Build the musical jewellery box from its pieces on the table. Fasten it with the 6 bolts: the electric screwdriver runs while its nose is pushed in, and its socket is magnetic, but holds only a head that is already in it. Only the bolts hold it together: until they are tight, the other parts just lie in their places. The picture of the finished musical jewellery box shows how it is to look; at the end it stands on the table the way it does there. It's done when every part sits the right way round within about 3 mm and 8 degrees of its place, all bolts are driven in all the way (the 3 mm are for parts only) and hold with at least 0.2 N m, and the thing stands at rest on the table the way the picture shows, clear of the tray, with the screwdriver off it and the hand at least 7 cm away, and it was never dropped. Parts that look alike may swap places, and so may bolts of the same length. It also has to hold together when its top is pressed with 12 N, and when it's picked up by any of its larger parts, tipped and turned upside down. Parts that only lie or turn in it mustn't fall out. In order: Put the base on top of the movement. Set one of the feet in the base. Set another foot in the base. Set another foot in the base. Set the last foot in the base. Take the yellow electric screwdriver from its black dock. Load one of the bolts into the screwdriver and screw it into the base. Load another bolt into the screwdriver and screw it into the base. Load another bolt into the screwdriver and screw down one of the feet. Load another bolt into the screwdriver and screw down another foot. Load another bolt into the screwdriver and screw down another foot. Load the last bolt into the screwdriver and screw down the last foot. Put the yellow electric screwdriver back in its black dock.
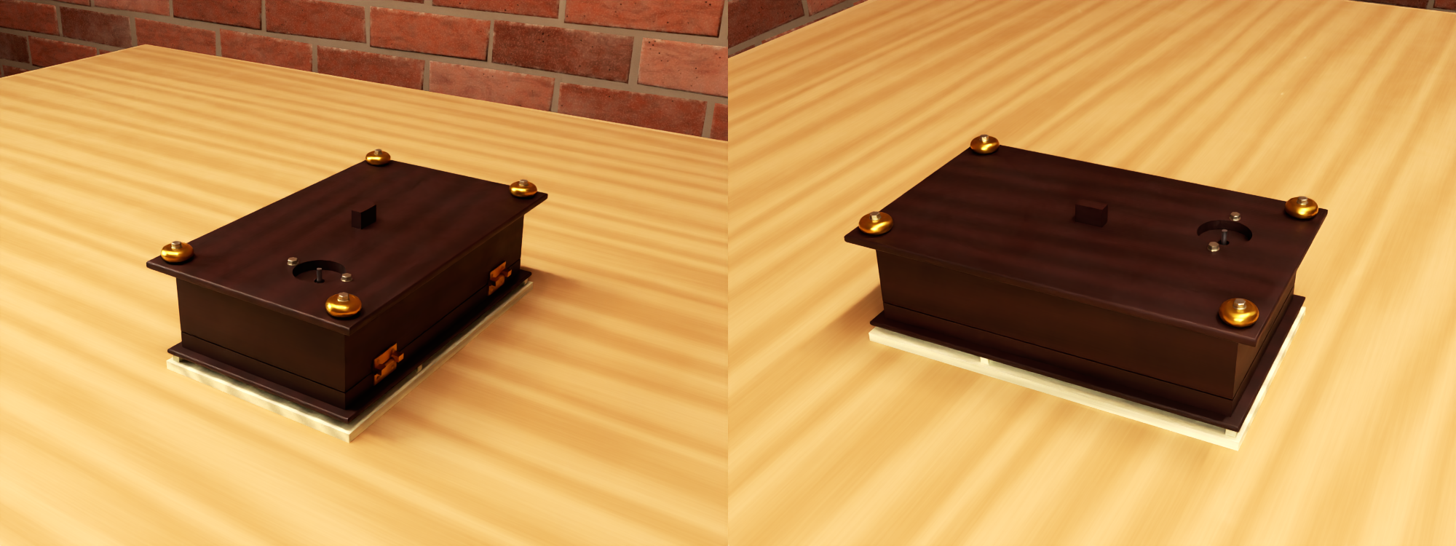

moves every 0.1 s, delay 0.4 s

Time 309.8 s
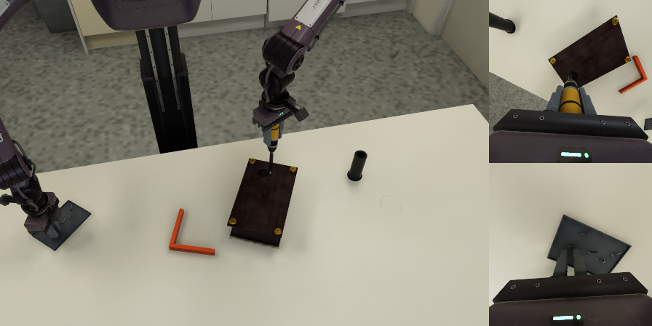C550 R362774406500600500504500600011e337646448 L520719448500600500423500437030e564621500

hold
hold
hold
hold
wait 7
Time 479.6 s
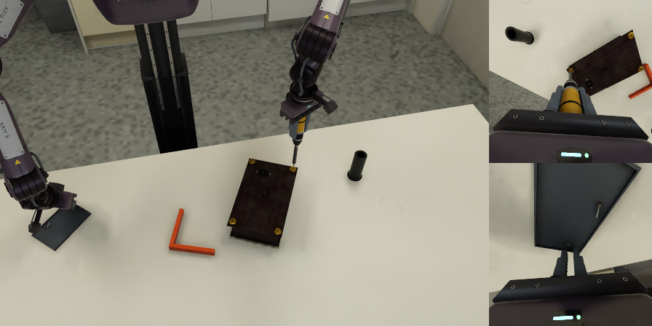C550 R367773432507588547401500514011e352648441 L538717452500600500422500437030e567618514

hold
hold
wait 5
L499499501
L498500500
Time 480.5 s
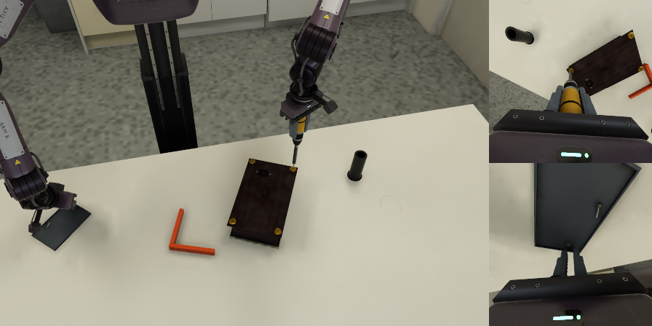C550 R367773432507588547401500514011e352648441 L538717452500600500422500437030e567618514

L498500500
L499500500
L499500501
L499500501
L499500501
L500500501
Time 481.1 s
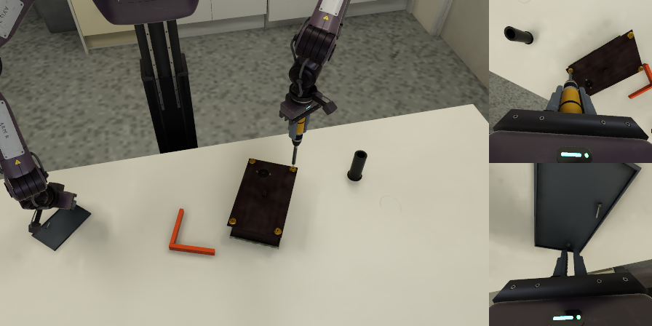C550 R367773432507588547401500514011e352648441 L538717452500600500422500437030e567619513

L500500501
L500500501
hold
L500499502
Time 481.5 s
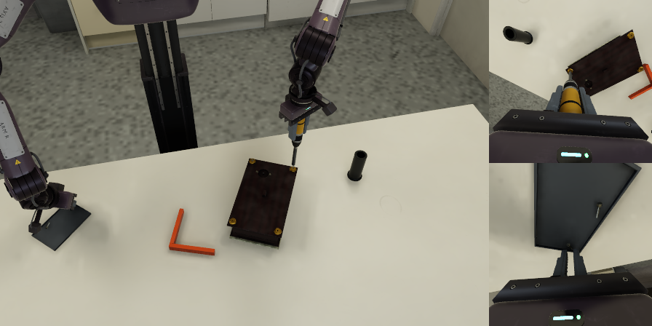C550 R367773432507588547401500514011e352648441 L538718452500600500422500437030e567619513

L500498503
L498498503
L497499501
L498499499
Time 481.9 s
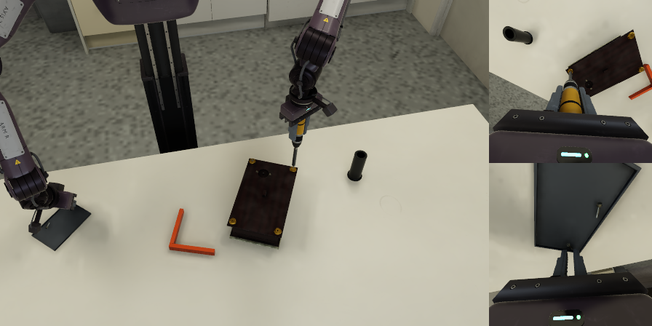C550 R367773432507588547401500514011e352648441 L538719452500600500422500437030e567619513

hold
L500499500
hold
L500500502
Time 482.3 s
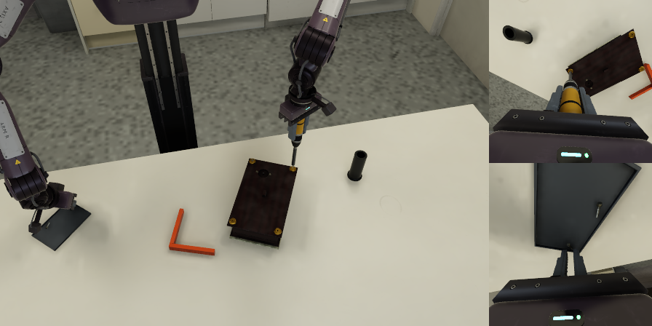C550 R367773432507588547401500514011e352648441 L538719452500600500422500437030e567619513

L500500502
L500500501
L499500501
L499501501
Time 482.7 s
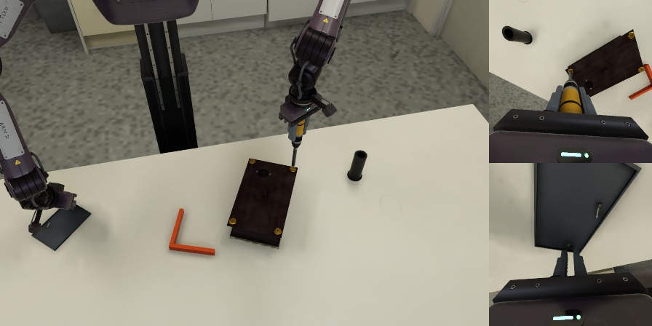C550 R367773432507588547401500514011e352648441 L538719452500600500422500437030e567619512

L499501501
L500501500
L500501500
hold
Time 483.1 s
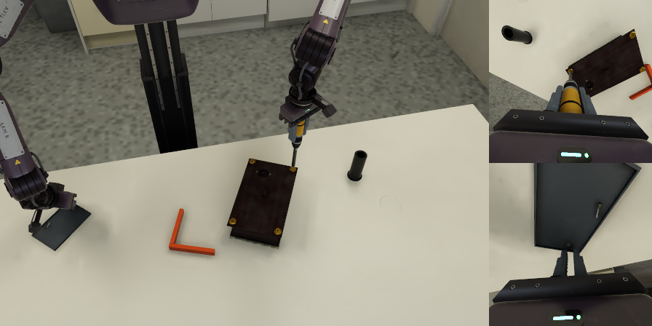C550 R367773432507588547401500514011e352648441 L538720452500600500422500437030e567619512

L499500501
hold
hold
hold
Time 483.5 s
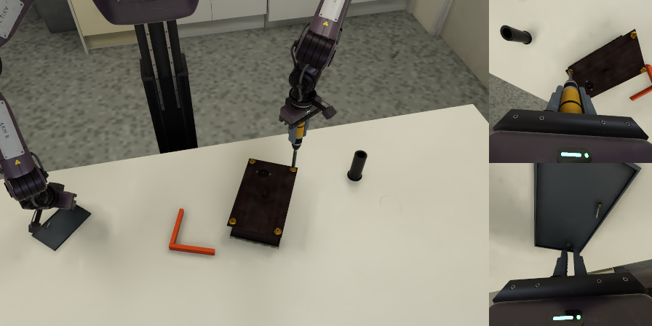C550 R367773432507588547401500514011e352648441 L538721452500600500422500437030e567620512

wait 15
L500499502
L499499503
hold
L498499502
L498499501
L498499499
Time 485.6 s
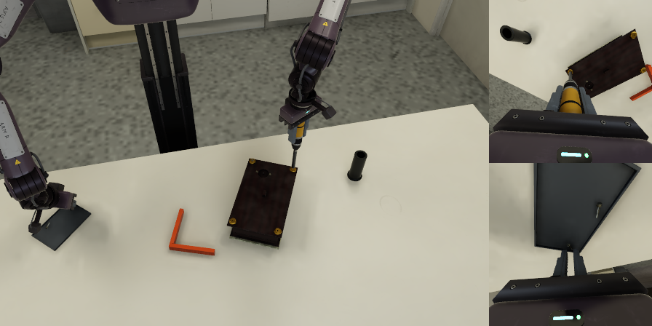C550 R367773432507588547401500514011e352648441 L538721452500600500422500437030e567620512

L499499498
L501499499
L502499500
L501499502
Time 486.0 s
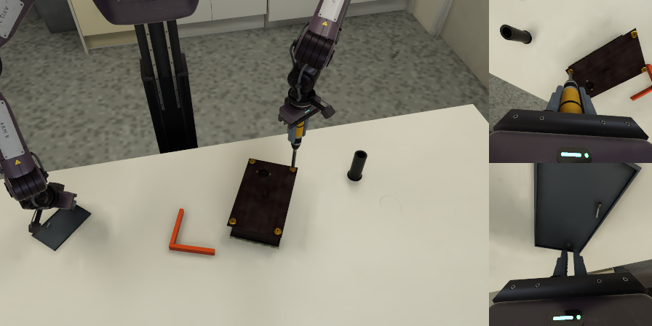C550 R367773432507588547401500514011e352648441 L537721452501600500422500437030e567620512

L500499503
L499499503
hold
L498499502
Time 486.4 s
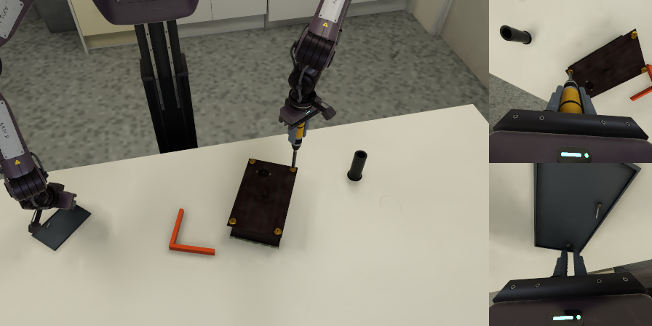C550 R367773432507588547401500514011e352648441 L538721451500600500422500437030e567620512

L498499501
L498499500
L499499499
L500499500500500500500
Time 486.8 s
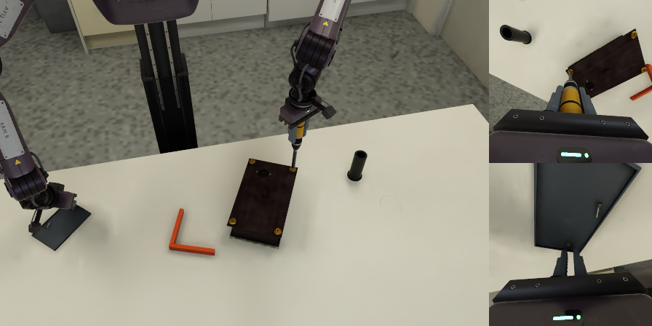C550 R367773432507588547401500514011e352648441 L538721452500600499422500437030e567620512

hold
L500499501
hold
hold
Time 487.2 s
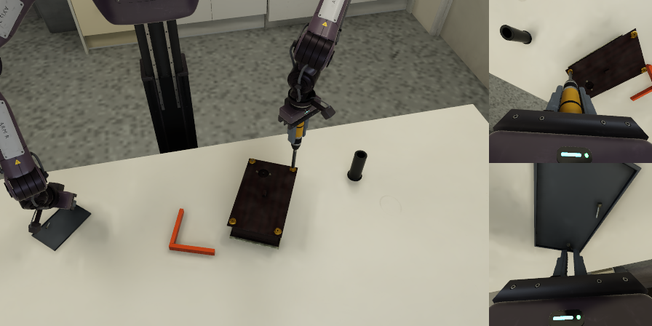C550 R367773432507588547401500514011e352648441 L538721452501600500422501437030e567620511

hold
hold
hold
hold
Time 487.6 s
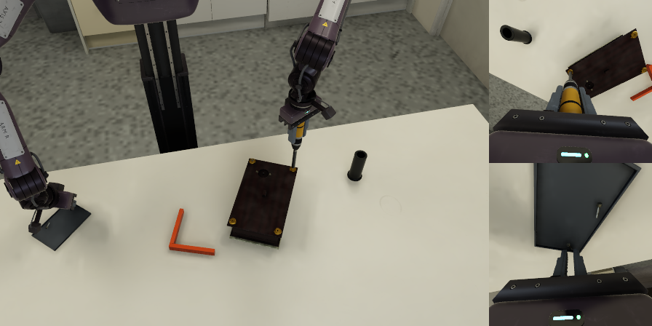C550 R367773432507588547401500514011e352648441 L538721452500600500422500437030e567620512

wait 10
L499498500
L498498500
L497499501
L498499503
L500499503
L501499502
L502499501
L501499500
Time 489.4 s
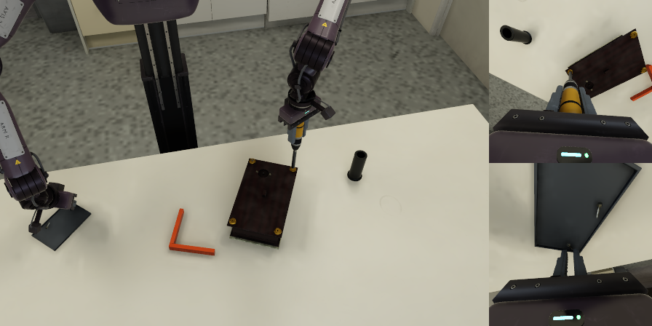C550 R367773432507588547401500514011e352648441 L537721452501600500422501437030e567620511

L500499499
L499499499
L498499500
L498499501
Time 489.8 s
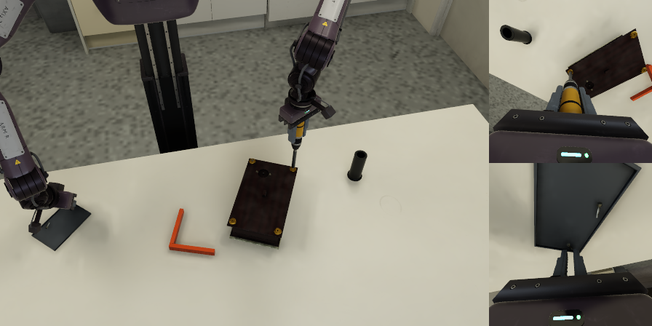C550 R367773432507588547401500514011e352648441 L538721452500600500422500437030e567620512

L498499502
L499499503
L500499503
L501499502
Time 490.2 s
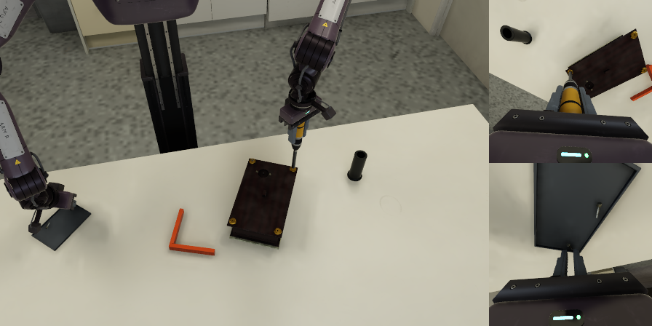C550 R367773432507588547401500514011e352648441 L538721451501600500422501437030e567620511

L501499501
hold
L499499500
hold
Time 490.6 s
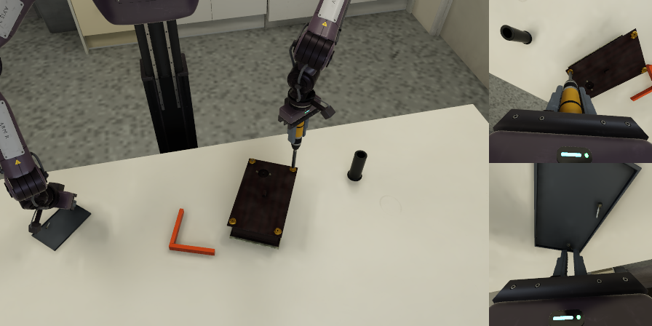C550 R367773432507588547401500514011e352648441 L538721452501600499422500437030e567620512

hold
hold
hold
hold
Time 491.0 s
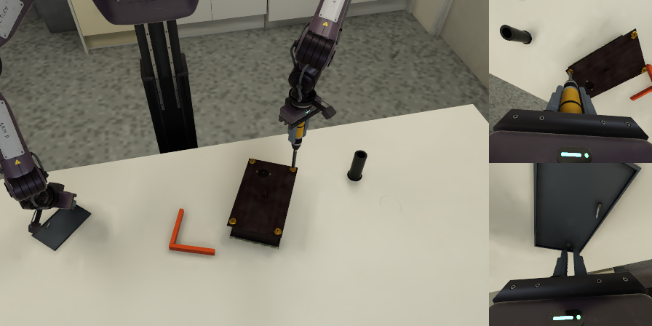C550 R367773432507588547401500514011e352648441 L538721452501600500422500437030e567620512

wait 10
L500500501
L500502501
L500503501
L500503501
L500504501
hold
L500503501
L500504501
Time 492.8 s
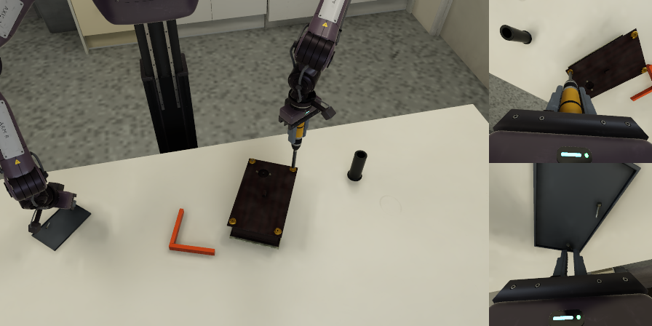C550 R367773432507588547401500514011e352648441 L538721452501600500422501437030e567620511

hold
hold
hold
hold
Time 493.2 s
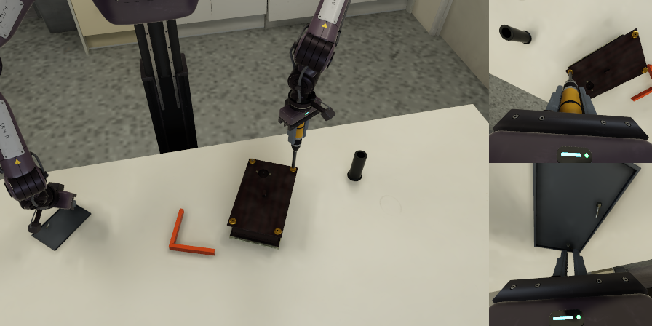C550 R367773432507588547401500514011e352648441 L538722452501600500422501437030e566620511

hold
L500503501e499511503
L500504501
hold
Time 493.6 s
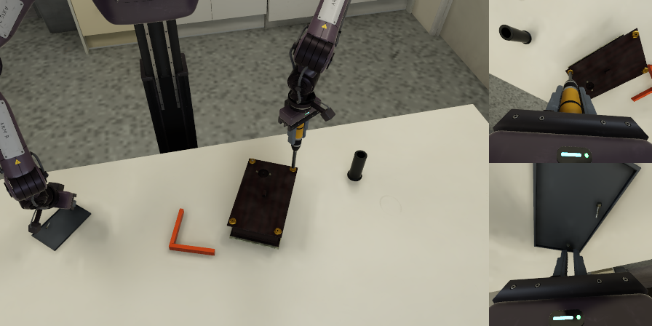C550 R367773432507588547401500514011e352648441 L538722452501600500422501437030e566621511

L500504502
hold
L500504501
hold
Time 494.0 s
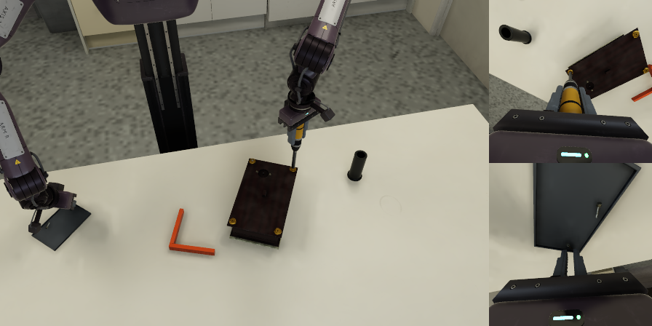C550 R367773432507588547401500514011e352648441 L538722452501600500422501437030e566623512

L500505501
hold
hold
hold
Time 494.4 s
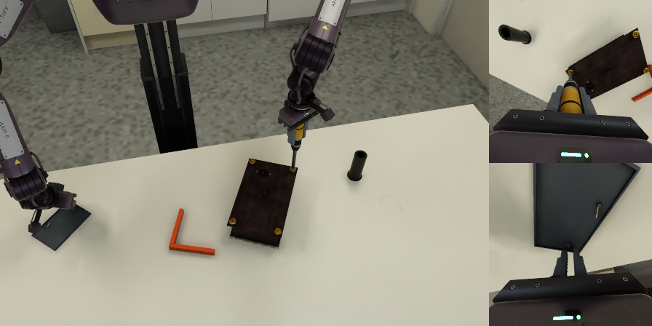C550 R367773432507588547401500514011e352648441 L538723452501600500422501437030e566623512

hold
hold
L500505502
hold
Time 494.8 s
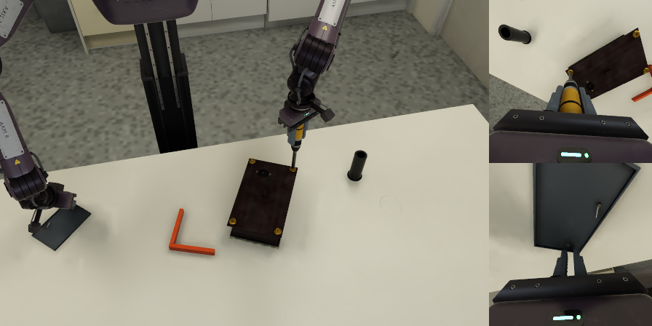C550 R367773432507588547401500514011e352648441 L538723452501600501422501437030e566623511

hold
hold
hold
hold
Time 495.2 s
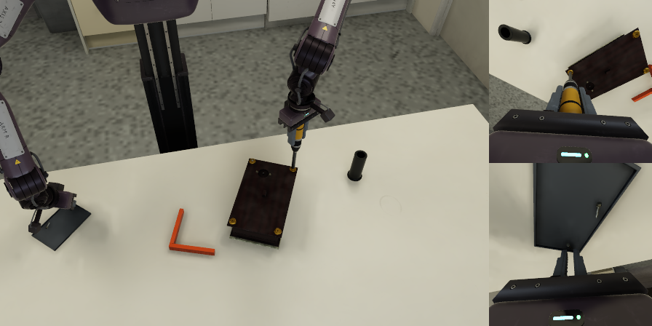C550 R367773432507588547401500514011e352648441 L538723452501600500422501437030e566623512

L500505501
hold
hold
hold
